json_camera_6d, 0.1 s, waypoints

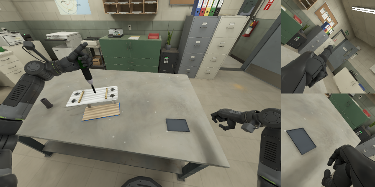R 425 172 519, 1 75 66, -35 -62 71, 3, tips 18 34 106, 18 60 108, 7 44 74, -10 40 66, -21 39 60. L -226 -161 441, 98 11 -14, -18 72 -67, 0, tips 65 -95 80, 22 -33 65, 5 -36 72, -11 -33 71, -28 -43 75. Base. Head 7 38. Camera 1375, -1 -76 -65
{"right": {"position": [0.425, 0.172, 0.519], "rotation": [-0.938, 0.236, -0.254, -0.346, -0.618, 0.706], "gripper": 0.003, "thumb": [0.018, 0.034, 0.106], "index": [0.018, 0.060, 0.108], "middle": [0.007, 0.044, 0.074], "ring": [-0.010, 0.040, 0.066], "little": [-0.021, 0.039, 0.060]}, "left": {"position": [-0.226, -0.161, 0.441], "rotation": [-0.025, -0.681, -0.732, -0.176, 0.723, -0.668], "gripper": 0.000, "thumb": [0.065, -0.095, 0.080], "index": [0.022, -0.033, 0.065], "middle": [0.005, -0.036, 0.072], "ring": [-0.011, -0.033, 0.071], "little": [-0.028, -0.043, 0.075]}, "base": [0.000, 0.000, 0.000], "head": [0.129, 0.659]}

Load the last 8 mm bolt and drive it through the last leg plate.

{"right": {"position": [0.425, 0.172, 0.519], "rotation": [-0.938, 0.236, -0.254, -0.346, -0.618, 0.706], "gripper": 0.003, "thumb": [0.017, 0.035, 0.106], "index": [0.018, 0.059, 0.108], "middle": [0.007, 0.044, 0.074], "ring": [-0.010, 0.040, 0.066], "little": [-0.021, 0.040, 0.059]}, "left": {"position": [-0.336, -0.173, 0.456], "rotation": [-0.015, -0.680, -0.733, -0.172, 0.724, -0.668], "gripper": 0.001, "thumb": [0.064, -0.096, 0.080], "index": [0.022, -0.035, 0.062], "middle": [0.005, -0.037, 0.067], "ring": [-0.011, -0.035, 0.067], "little": [-0.029, -0.043, 0.074]}, "base": [0.000, 0.000, 0.000], "head": [0.135, 0.659]}
